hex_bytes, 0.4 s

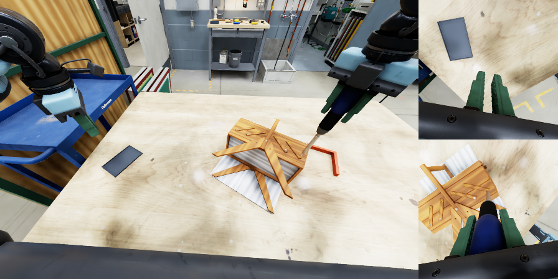R 304 203 271, 1 100 0, 60 -1 -80, 34. L -318 264 276, 0 100 0, 60 0 -80, 12. Base. Head 3 48. Camera 546, 0 74 67, 100 0 0

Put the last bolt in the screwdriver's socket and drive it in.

80E7EF810800800800C75800800800800800800E48800800800800800
